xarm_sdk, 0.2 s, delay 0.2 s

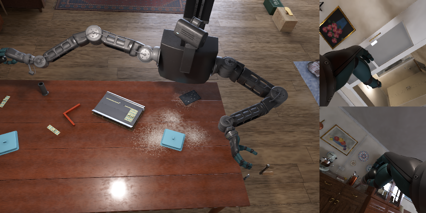R 237 -1065 401, 7 -88 -47, 5 -46 89, 28, tips 16 27 124, 21 70 125, 4 69 124, -12 66 122. L 577 390 352, 42 91 0, -91 42 0, 75, tips 15 -2 125, 21 -92 126, 4 -92 125, -12 -92 122. Base. Camera 1141 -77 1419, -60 -2 -80, -15 99 8
right.set_servo_cartesian([237.3, -1064.6, 400.6, 117.7, 0.5, 5.1])
right.set_gripper_position(245)
right.move_thumb(15.9, 26.6, 123.9)
right.move_index(20.6, 69.5, 125.3)
right.move_middle(4.5, 69.1, 124.4)
right.move_ring(-12.2, 65.5, 121.5)
left.set_servo_cartesian([577.0, 390.0, 351.8, 160.5, 89.8, -134.4])
left.set_gripper_position(662)
left.move_thumb(14.6, -2.1, 124.7)
left.move_index(21.3, -91.8, 125.8)
left.move_middle(4.1, -91.8, 125.2)
left.move_ring(-12.4, -92.0, 121.5)
base.move(0.0, 0.0, 0.0)

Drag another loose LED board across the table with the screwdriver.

right.set_servo_cartesian([237.6, -1064.8, 401.5, 117.5, 0.5, 5.1])
right.set_gripper_position(112)
right.move_thumb(19.8, 60.8, 109.8)
right.move_index(19.6, 43.9, 115.6)
right.move_middle(4.7, 60.4, 121.3)
right.move_ring(-12.3, 66.1, 121.6)
left.set_servo_cartesian([577.0, 389.6, 351.8, 163.8, 89.8, -131.1])
left.set_gripper_position(663)
left.move_thumb(14.6, -1.9, 124.6)
left.move_index(21.3, -92.0, 125.8)
left.move_middle(4.1, -91.7, 125.3)
left.move_ring(-12.3, -92.1, 121.5)
base.move(0.1, -0.1, 0.0)
